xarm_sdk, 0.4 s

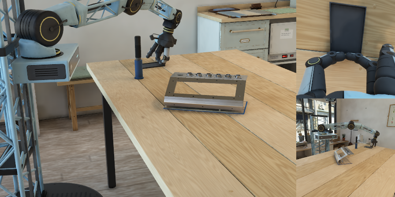R 562 744 11, -28 1 -96, -32 94 10, 0, tips 0 -13 158, 30 112 167, 0 10 160, -30 111 167. Camera 408 -1680 579, 3 95 -31, 100 -4 -3
arm.set_servo_cartesian([562.3, 744.4, 11.4, 173.9, -14.8, -159.6])
arm.set_gripper_position(0)
arm.move_thumb(0.0, -13.0, 157.6)
arm.move_index(30.3, 112.1, 167.4)
arm.move_middle(0.0, 9.7, 159.8)
arm.move_ring(-30.3, 111.0, 167.0)

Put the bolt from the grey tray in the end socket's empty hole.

arm.set_servo_cartesian([565.2, 746.8, 11.8, 173.8, -14.8, -159.5])
arm.set_gripper_position(1)
arm.move_thumb(0.0, -11.1, 156.7)
arm.move_index(30.3, 116.8, 163.9)
arm.move_middle(0.0, 7.8, 159.5)
arm.move_ring(-30.3, 110.7, 167.7)
